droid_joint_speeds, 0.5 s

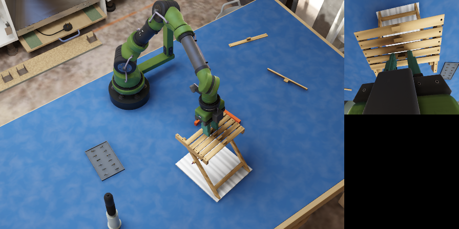R joints -54 28 -62 90 4 84 -45, 443 70 221, 12 2 -99, 17 -99 0, 30. Camera 1139 -574 1605, -48 33 -81, 57 82 0

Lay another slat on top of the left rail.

[-0.01, -0.01, 0.02, -0.24, -0.14, 0.25, 0.03, 0.65]
